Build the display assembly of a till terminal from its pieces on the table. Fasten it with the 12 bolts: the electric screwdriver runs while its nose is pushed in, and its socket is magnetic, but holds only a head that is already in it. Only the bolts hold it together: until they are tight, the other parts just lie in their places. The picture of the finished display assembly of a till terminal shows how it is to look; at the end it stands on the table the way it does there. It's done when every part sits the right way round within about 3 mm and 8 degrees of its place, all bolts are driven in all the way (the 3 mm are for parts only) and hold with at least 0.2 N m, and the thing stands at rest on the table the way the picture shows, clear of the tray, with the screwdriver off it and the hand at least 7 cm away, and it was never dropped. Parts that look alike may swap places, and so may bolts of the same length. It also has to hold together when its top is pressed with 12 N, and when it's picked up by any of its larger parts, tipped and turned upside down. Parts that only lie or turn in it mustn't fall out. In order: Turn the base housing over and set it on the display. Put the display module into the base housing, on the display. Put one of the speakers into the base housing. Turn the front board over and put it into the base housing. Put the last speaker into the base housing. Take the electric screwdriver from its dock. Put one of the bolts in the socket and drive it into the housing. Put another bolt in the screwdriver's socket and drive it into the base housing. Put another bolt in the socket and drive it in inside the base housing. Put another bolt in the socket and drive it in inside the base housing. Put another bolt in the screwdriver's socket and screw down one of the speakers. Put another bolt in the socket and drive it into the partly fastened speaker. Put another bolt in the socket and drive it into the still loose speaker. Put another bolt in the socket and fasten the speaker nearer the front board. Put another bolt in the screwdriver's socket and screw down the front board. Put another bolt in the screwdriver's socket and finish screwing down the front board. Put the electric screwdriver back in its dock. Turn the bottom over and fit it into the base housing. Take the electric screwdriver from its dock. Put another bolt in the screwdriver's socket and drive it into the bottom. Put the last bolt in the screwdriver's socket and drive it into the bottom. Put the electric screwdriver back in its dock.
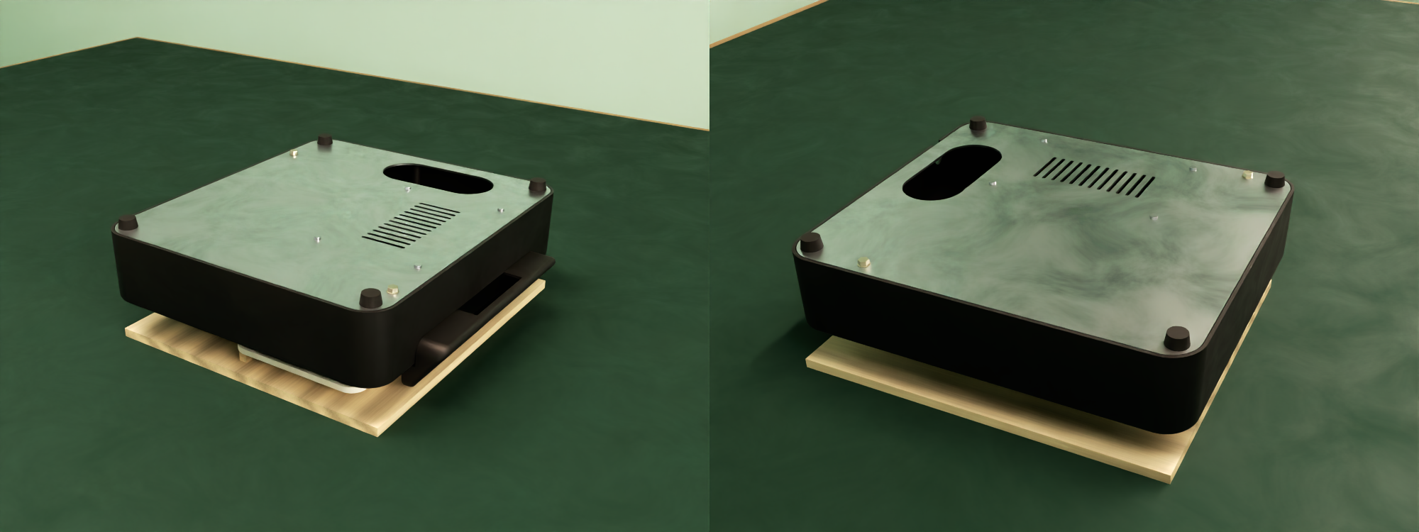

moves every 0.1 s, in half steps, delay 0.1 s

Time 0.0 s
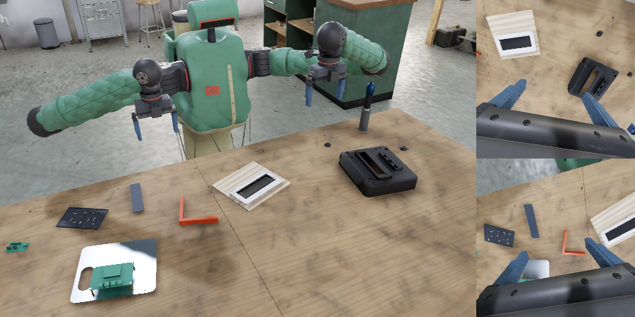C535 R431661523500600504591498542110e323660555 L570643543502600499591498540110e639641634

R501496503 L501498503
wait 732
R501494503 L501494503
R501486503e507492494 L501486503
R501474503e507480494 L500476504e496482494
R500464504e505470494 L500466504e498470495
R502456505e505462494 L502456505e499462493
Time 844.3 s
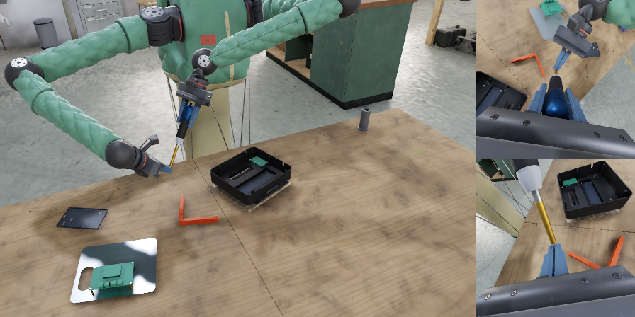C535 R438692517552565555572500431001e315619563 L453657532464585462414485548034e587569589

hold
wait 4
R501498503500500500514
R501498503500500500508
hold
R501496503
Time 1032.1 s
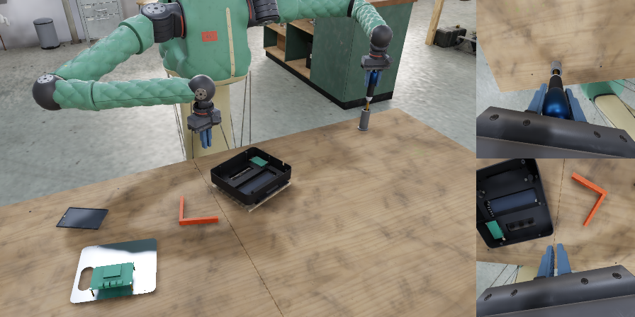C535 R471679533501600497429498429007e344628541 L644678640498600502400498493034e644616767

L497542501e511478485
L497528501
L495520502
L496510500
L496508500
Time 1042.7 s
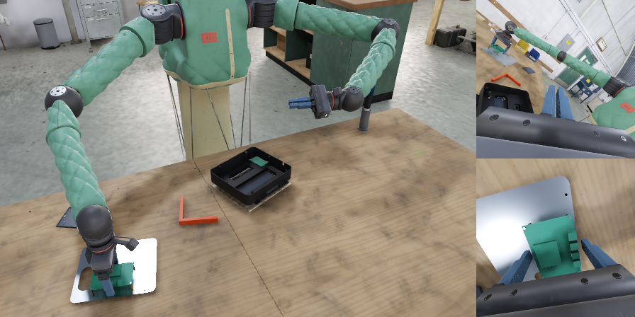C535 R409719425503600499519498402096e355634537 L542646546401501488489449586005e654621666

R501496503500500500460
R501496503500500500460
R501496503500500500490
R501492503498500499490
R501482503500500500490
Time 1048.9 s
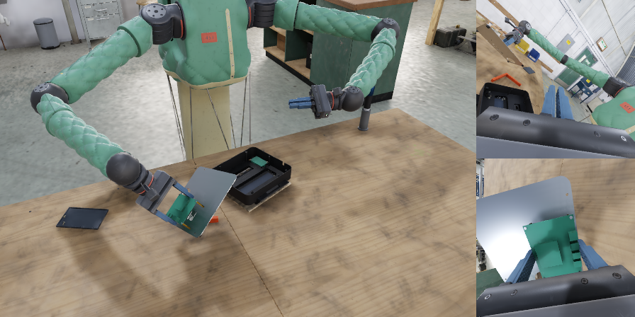C535 R462686462567574506447554435079e337637548 L542646546401501488489449586005e654621666

R555474543525522479500
R557474544528520478500
R556474541528518478500
R556476541527518479500
R554474540527516479500
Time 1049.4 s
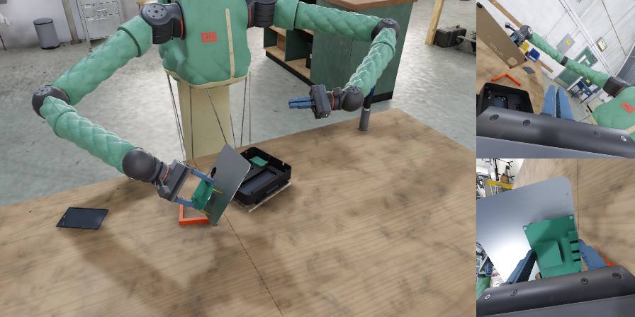C535 R476681472580559508448576460079e337640550 L542646546401501488489449586005e654621666

R553476542530516479500
R555476543530514479500
R555474543532512479500 L498498495
R553474542531512481500 L496498476
R551476541529512480500 L492498455
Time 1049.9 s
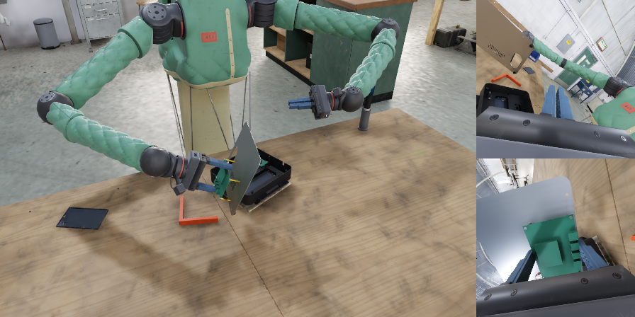C535 R492674484591539510461592495079e339647551 L541646544401501488489449586005e653621663

R555476543532510479500 L487498432
R552474540532508479500 L482498419500498500500e467510414
R551472541532506479500e532542497 L478498415
R549472542532504479500 L469496424
R552472546532504479500 L455492440
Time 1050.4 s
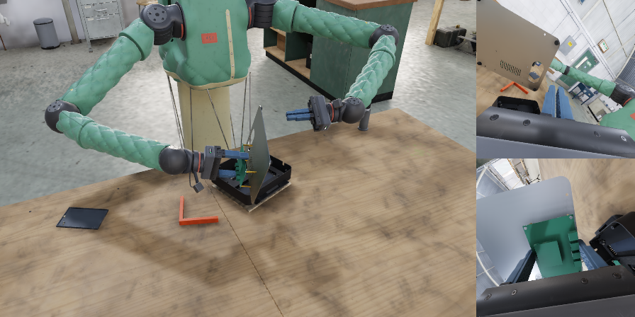C535 R507668494598518512479594528079e344656551 L536646522401500488489449586005e645622643

R547478542528504482500 L451498462
R540478532525502485500 L458496481
R527484523517500488500 L472496494
R518488517509500491500 L483496499
R511488510504500495500 L490496502
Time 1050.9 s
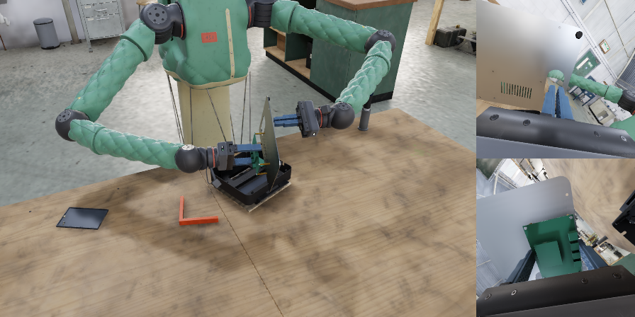C535 R516665501599505512490588547079e348663552 L526646515401501487489449585005e641624636

L497498503
hold
R501496503497500497500
hold
hold
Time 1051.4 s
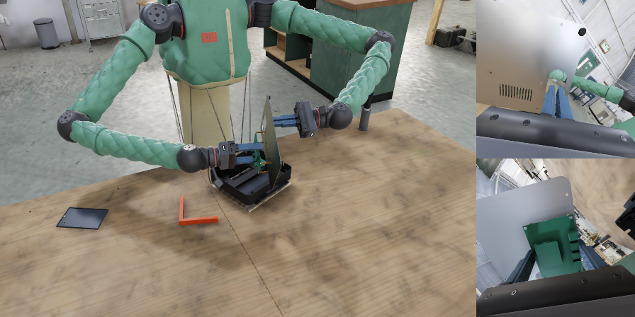C535 R517665502599503512491587548079e350665553 L525646515401501487488449585005e640624635

R501494503498500499500
hold
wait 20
L498496504
L488494501
L478492496502500501500
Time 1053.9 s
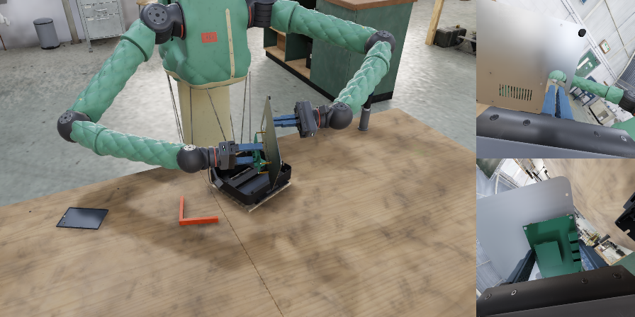C535 R517665502599503512491588548079e349665553 L525646515401501487488449585005e640624634

L471494496e482502472
L470496497
L471496500
L474496499
L483496499
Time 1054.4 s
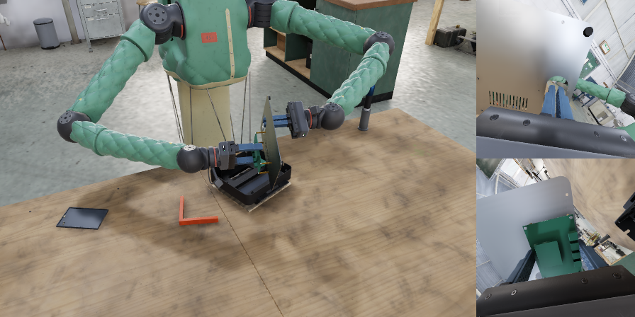C535 R517665502599503512491588548079e350665553 L518645514401500487489448585005e637624630

L490498502
L497498503
L498496504500500500531
hold
hold
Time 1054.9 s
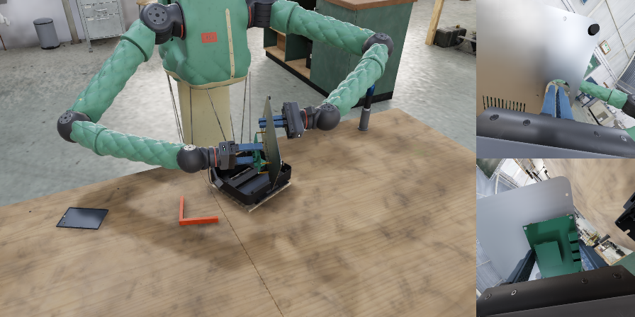C535 R517665502599503512491588548079e350665553 L515645513401500487489448585006e636624629

L501498503498500499500
hold
hold
R500492504
L501496503
hold
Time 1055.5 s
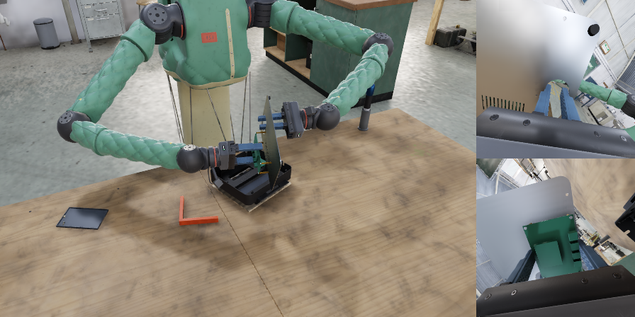C535 R517665502599504512491588547079e349665553 L515645513401500487489448585020e636624629

hold
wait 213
R501496503500500500517
hold
L501496503
hold
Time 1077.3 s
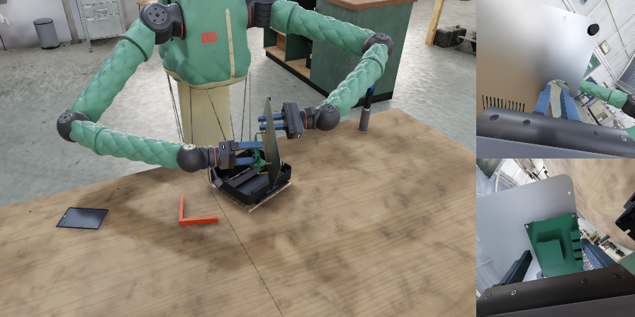C535 R517664501599504512491588547096e349665552 L515646513401501487489448585020e636624629

R498498504
R482498501
R461498498
R439498494497500501500
R426500494494500504500 L503494503
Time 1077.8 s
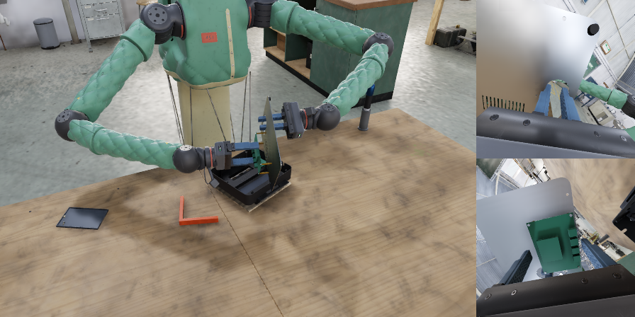C535 R512665501599504512491588547096e346664554 L515645513401501487488448584020e636624629

R416510496489498510500 L521496507496500500500
R409514497481498518460 L541498512493500497500
R404518498474498523460 L544508518487500485500e512480512
R404522498470496526460 L530518525479502475500
R403524499470492528460 L515522525475504469500
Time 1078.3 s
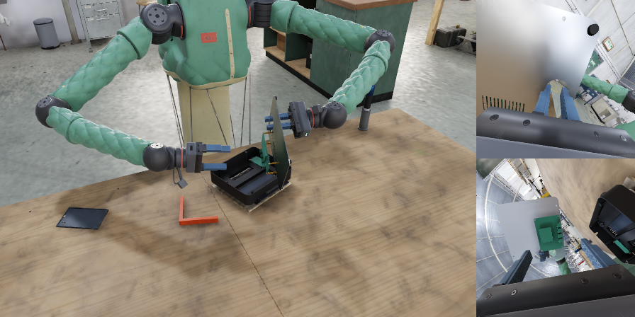C535 R486669499597520511477592532075e325649563 L522648516401508487485454587020e640619634

R400526498469490530460 L505524522475504469500
R401526496468490531460 L498524523475506469500
R402526497470488532474 L500524524476508467500
R402524499471486530500 L502522525476510467500e493450486
R403524499471486529500 L503522523475512469500
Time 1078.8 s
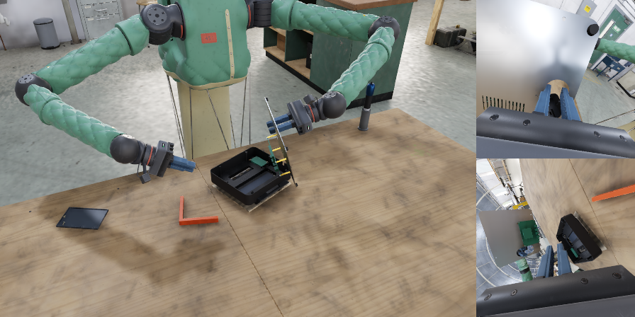C535 R461677498588547510452588504008e313635570 L522655521406533488479476595020e642609635

R397526499472484531500 L500522524475514469500
R397526499474482532500 L500524524478514468500
R400522498475482530500 L503522523479514468500
R398524497477480531500 L505522522479516468500
R400524498477478531500 L504520524479518468500e480446477
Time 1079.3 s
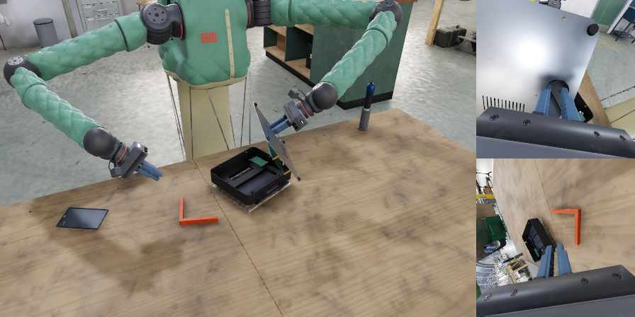C535 R432684497569572506432568474008e303623579 L522663527419558490488500599020e640594632

R402522499479478532500 L503520523479518468500
R397522499480476533500 L503520523481520469500
R397522499481476531500 L503522526484520468500
R397520499483476532500 L504522524484520468500
R397520499485474533500 L504520524485522471500
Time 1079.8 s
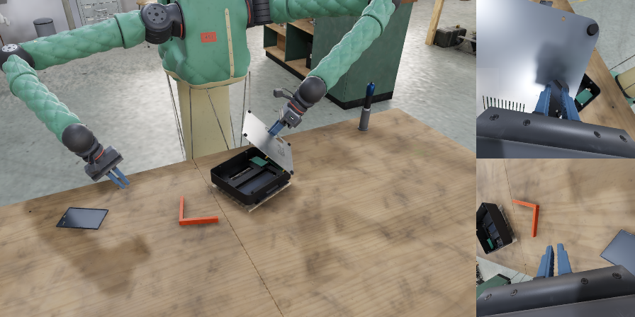C535 R403692496544590503425539447008e298614586 L523671534439579493508516598020e634577627

R395520498487472534500 L505520522487524470500
R397520499489472534500 L505520522487526470500e451448462
R404518498490474531500 L503518521489524471500e454458466
R412516499491476529500 L504516524489524471500e468486470
R431510501494482523500 L503518526491526472500e476502471
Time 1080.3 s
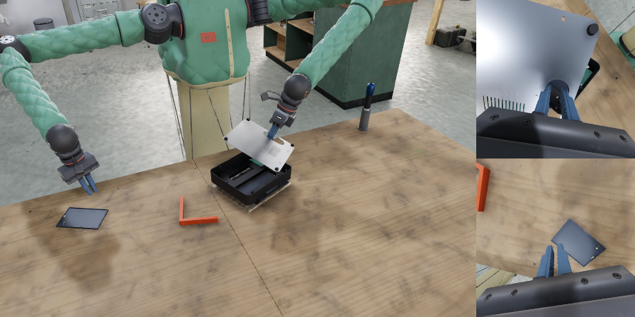C535 R372699495513599498436507424008e294608593 L523680540466594496538517591020e622561619

R455504501497488516500 L504518524493526472500e480512471
R473502501499492511500 L504520524495526473500
R484500501499496506500 L504524524496528472500e470512464
R491498500498498504500 L503536523497526474500e477536463
L502552521498522479500e486558463
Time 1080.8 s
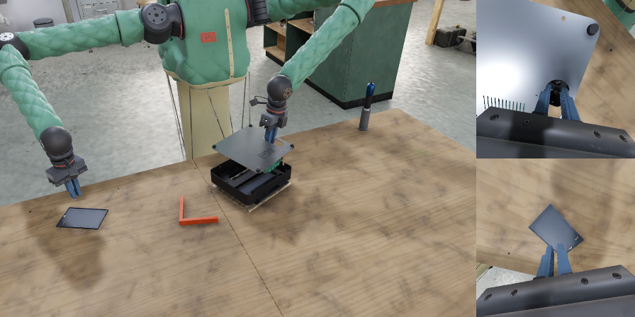C535 R362701494502600497443498418008e293607594 L525688547493600499564505577020e615563610

L503564512499514488500e497576468
L504568506497506497500
L502558505497502501500
L498536504
L498518504
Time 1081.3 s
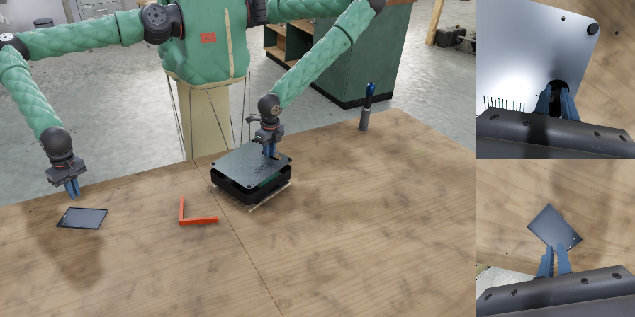C535 R362701494501600497443498418008e293607594 L525705549503600501571498571020e613575605

L498508504
L499502502
hold
L502494501
hold
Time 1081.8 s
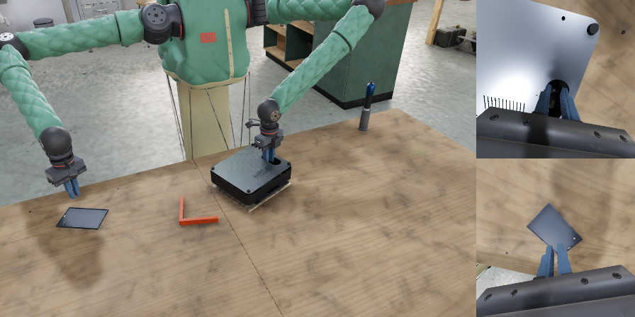C535 R362701494501600497443498418008e293607594 L525709549503600500571498571020e613578604

hold
hold
hold
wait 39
L499498502e504518500
L499504502494502504500e514534504
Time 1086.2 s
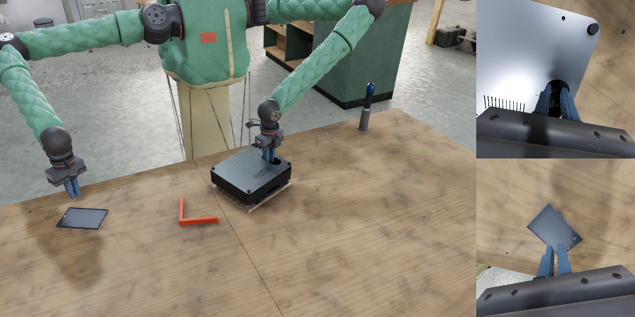C535 R362701494501600497443498418008e293607594 L525709549502600500571498571020e613579604

L502506501e519540507
L501506503494500504500e517540506
L499504502
L499502502
L499500502
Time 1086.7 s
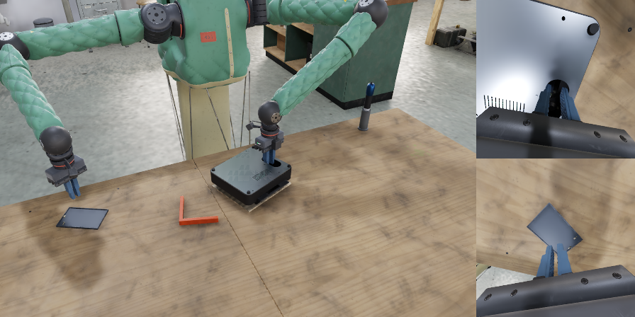C535 R362701494501600497443498418008e293606594 L525712549501600497571501570020e617585605

hold
hold
hold
hold
hold
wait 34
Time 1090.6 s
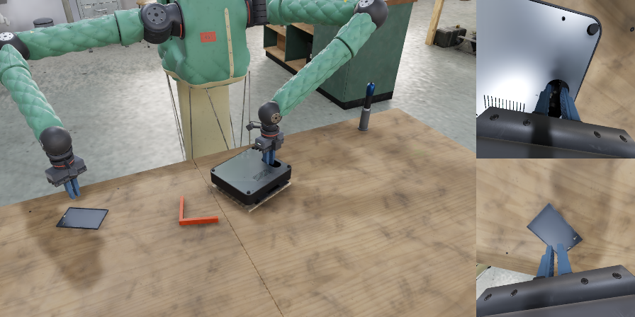C535 R362701494501600497443498418008e293607593 L525712549501600497571501570020e617586605

hold
hold
hold
hold
hold
hold
hold
L499498502500502500500
L498498504
hold
L500496504
L500496504
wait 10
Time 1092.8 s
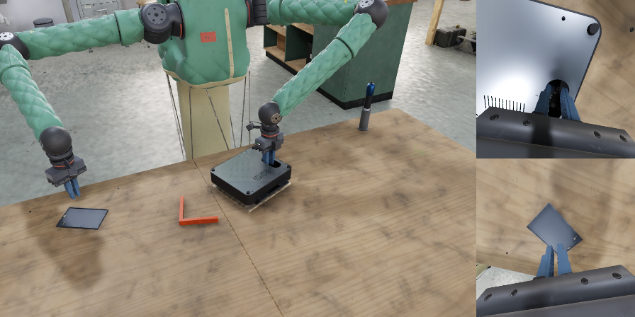C535 R362701494501600497443498418008e293606594 L525712549501600497571501570020e617586605

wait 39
L500498504500502500490
hold
hold
hold
hold
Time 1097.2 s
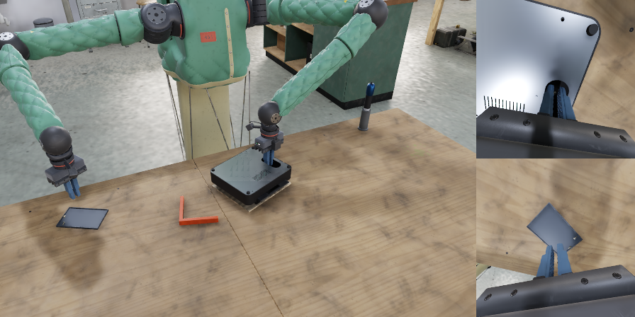C535 R362701494501600497443498418008e293606594 L525712549501600497572501570009e617586605

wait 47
L501494503
L501476503
L503454503500498500500
L513436510500494500500
L525426523500486500500
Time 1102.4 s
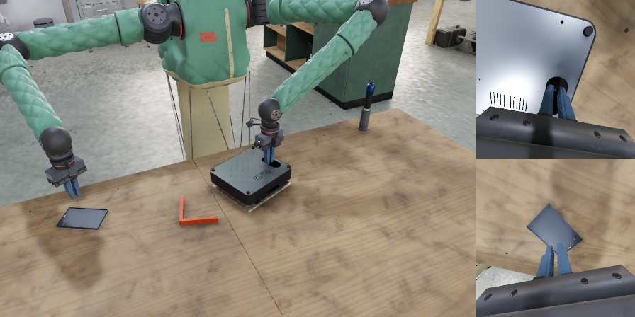C535 R362701494501600497443498418008e293606593 L525706550501600497571501570009e619581609

L544434538499474502500
L563452554501466503540e548472564
L573466560502462501540
L575472561502458501540
L577476562502456501529e563514588
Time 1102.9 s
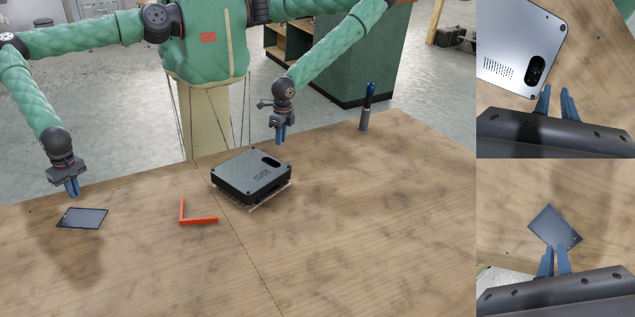C535 R362701494501600497443498418008e293607593 L541692562501600497548502588041e634573630

L575476561502458501500e565532594
L577476562501458498500
L579476563501458498500
L577476562502458501500e547526603
L578474560502456501500e546540614
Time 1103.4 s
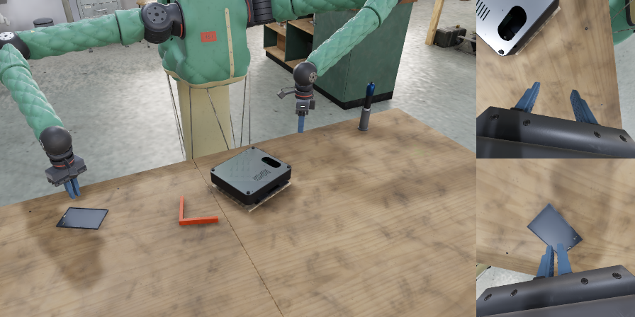C535 R362701494501600497443498418008e293607593 L560686576501600498513502599060e648576653

L578474560500458500500
L579474563502458501500
L575472561503458499500
L575476561503458499500
L574474559500458500500e513536610
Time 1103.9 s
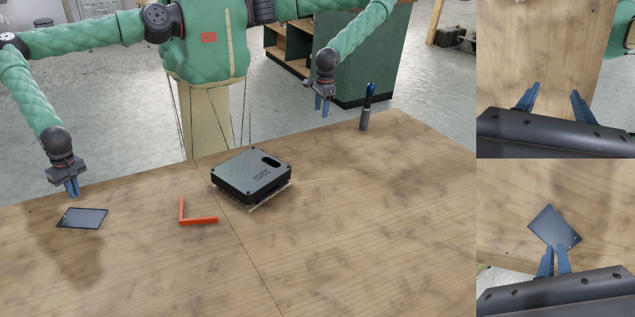C535 R362701494501600497443498418008e293607593 L584679594501600500467500595060e659586695

Re505508489 L576474559500458500500
L579476563503458499500
L577478562503458499500
L576474559500458500500
L575476561500458500500
